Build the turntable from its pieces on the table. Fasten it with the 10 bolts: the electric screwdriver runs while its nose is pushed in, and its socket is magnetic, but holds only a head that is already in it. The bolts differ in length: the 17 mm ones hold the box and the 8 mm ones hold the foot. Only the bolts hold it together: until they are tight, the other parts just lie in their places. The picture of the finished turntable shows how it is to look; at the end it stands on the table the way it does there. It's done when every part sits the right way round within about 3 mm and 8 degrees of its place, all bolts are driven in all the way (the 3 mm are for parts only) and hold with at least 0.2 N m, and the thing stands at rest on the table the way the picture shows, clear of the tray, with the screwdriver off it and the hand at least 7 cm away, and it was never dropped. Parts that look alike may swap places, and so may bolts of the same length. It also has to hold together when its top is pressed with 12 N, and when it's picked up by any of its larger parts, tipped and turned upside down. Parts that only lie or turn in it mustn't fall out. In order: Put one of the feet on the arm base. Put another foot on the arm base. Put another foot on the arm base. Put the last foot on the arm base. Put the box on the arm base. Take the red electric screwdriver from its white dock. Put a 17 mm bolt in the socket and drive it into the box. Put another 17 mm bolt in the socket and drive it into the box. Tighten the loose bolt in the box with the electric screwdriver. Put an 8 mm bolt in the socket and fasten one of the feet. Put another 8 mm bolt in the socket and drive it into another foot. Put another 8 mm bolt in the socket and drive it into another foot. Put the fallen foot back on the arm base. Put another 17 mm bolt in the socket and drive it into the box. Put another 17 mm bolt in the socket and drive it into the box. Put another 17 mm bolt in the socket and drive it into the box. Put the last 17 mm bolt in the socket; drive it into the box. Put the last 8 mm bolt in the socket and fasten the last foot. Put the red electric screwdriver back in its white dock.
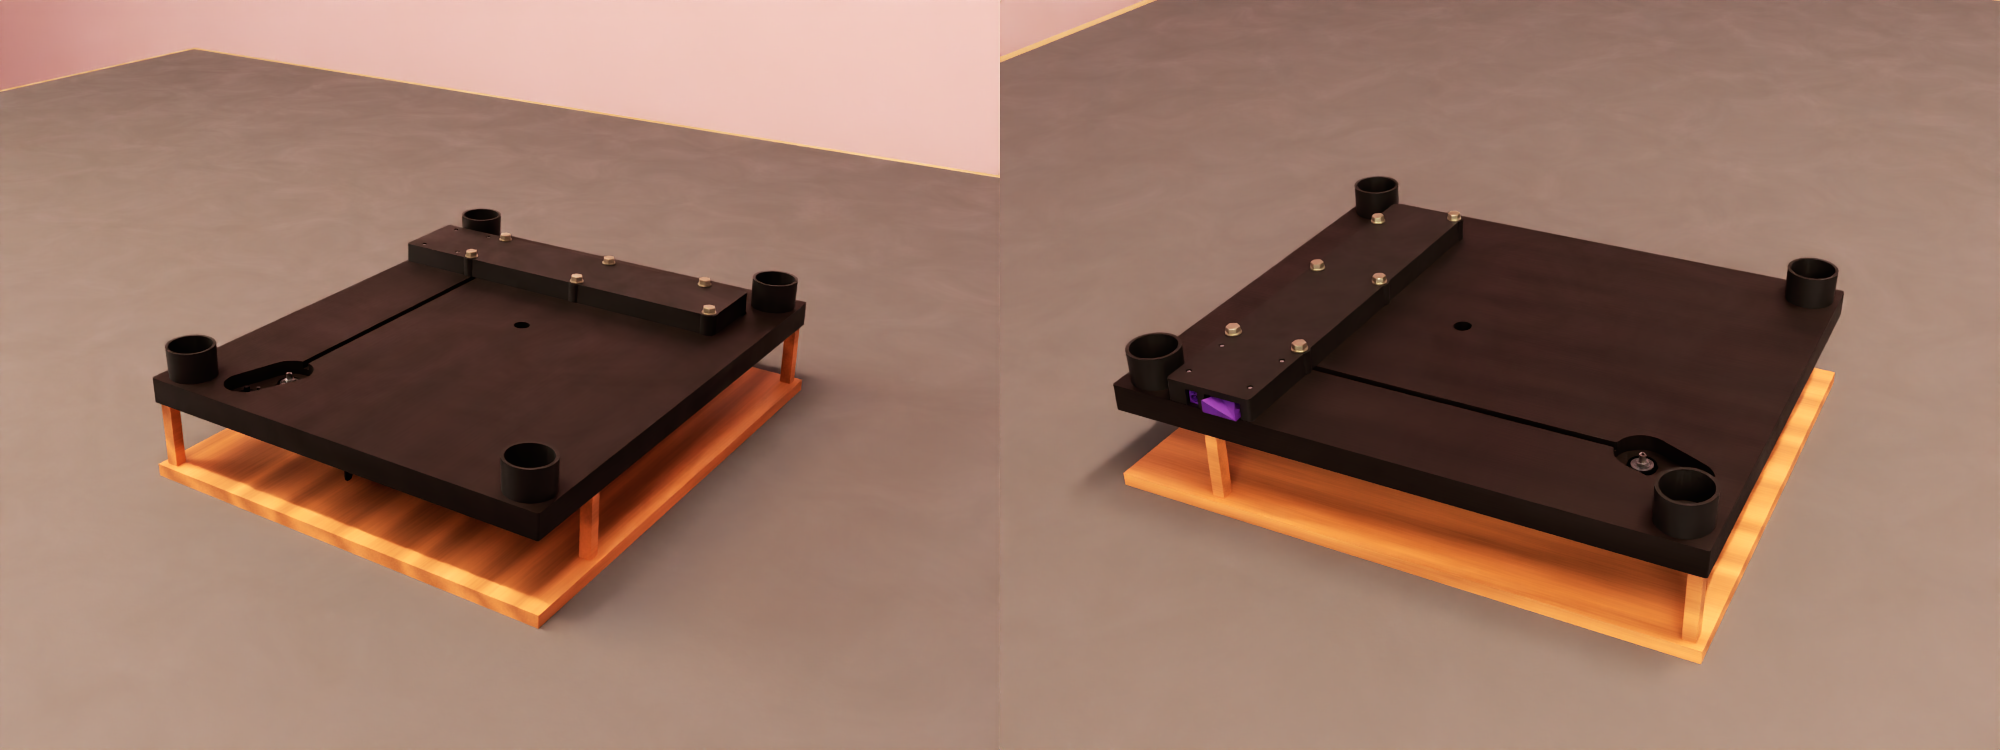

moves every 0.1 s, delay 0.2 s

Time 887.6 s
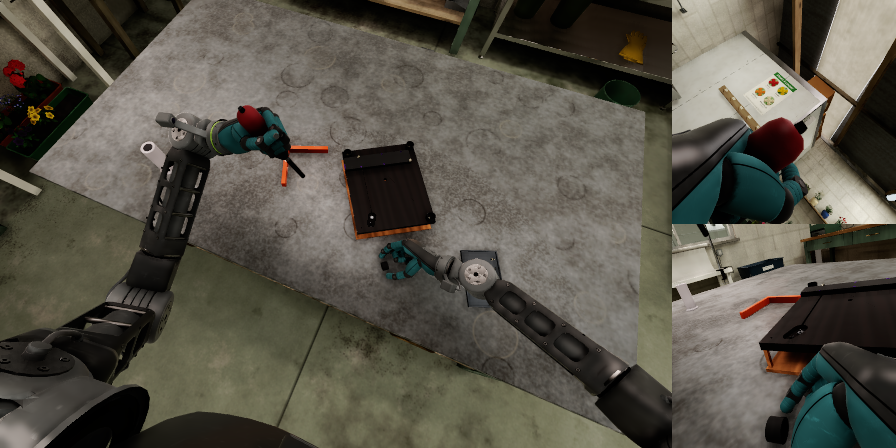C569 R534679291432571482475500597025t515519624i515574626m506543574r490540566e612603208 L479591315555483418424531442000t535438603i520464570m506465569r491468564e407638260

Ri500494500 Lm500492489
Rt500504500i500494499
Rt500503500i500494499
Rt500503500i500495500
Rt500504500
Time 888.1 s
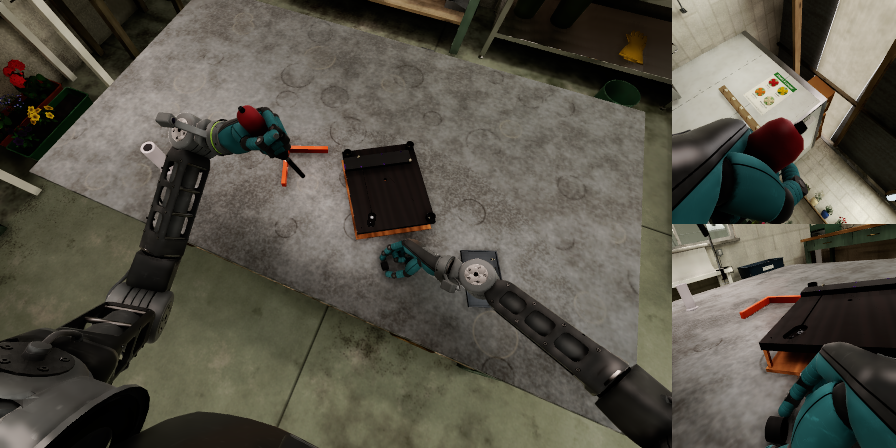C569 R534679291432571482475500597017t515524624i515568626m506543574r490540566e612603208 L479591315555482418424531442000t535438603i520464570m506465569r491468564e407638260

Rt500504500i500496500
Rt499504500i500495500 Lm499492489
Rt500501500i500498500
Rt500506499i501493498m500500499r500500499
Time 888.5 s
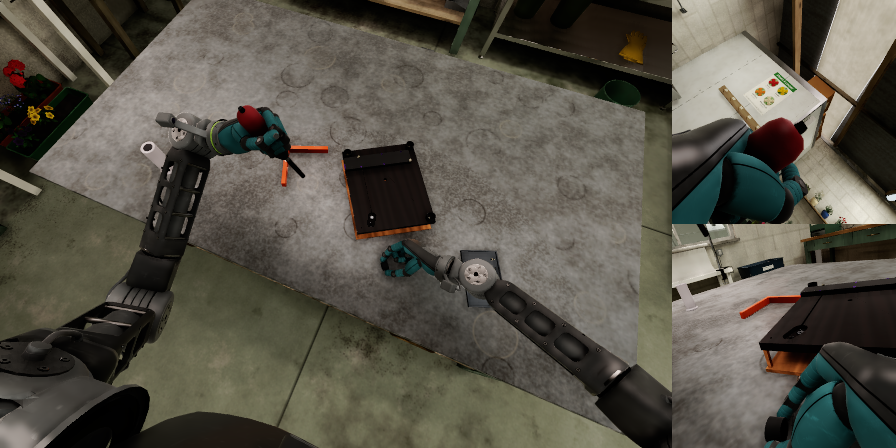C569 R534679291432571482475500597011t515528624i515563626m506543574r490540566e612603208 L479591315555482418424531442000t535438603i520464570m506465569r491468564e407638260

Rt501512497i502488496m500500497r500500497
Rt501515496i502487495
Rm500500497r500500497
Rt501516496i502486496m500500497r500500497
